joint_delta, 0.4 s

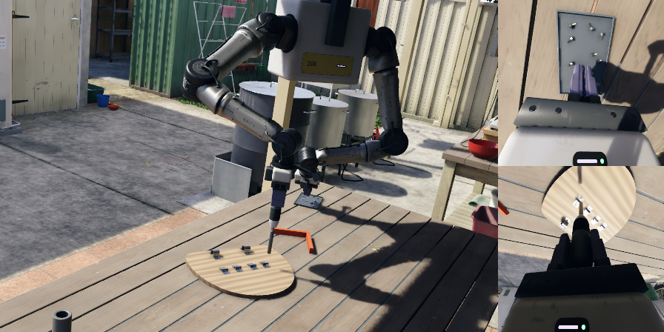R joints 52 54 -81 96 65 -71 -17, 475 -329 231, 1 -1 -100, 87 -49 1, 31. L joints 21 14 -119 98 38 -86 65, -20 78 53, -31 34 -89, 73 69 0, 2. Torso joints 569. Base. Camera 1803 -1072 801, -86 41 -30, 39 91 13

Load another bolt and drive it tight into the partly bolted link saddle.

R501500501500501499500469 L506502502503505504490501 B500500500
